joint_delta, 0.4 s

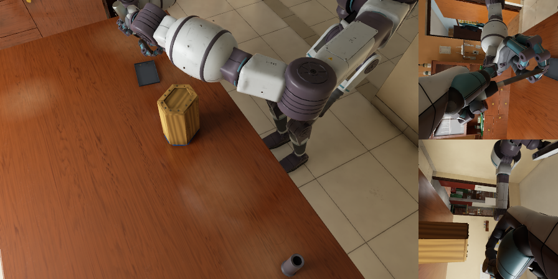R joints 75 52 -46 90 -29 69 36, 737 -160 245, 46 83 -31, -74 55 38, 0, tips 24 50 133, 28 66 135, 9 56 79. L joints 121 24 -89 87 -62 31 93, 834 -192 349, 63 -45 -63, 49 86 -13, 0, tips 85 -117 98, 31 -42 85, 7 -41 71. Torso joints 415. Base. Camera 962 710 1008, -26 -49 -83, -89 46 1

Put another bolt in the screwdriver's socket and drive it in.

R507482499474511544491500t501506496i501498499m500500500 L502500499501499500503500t498499501i501499494m500496499 B500500500
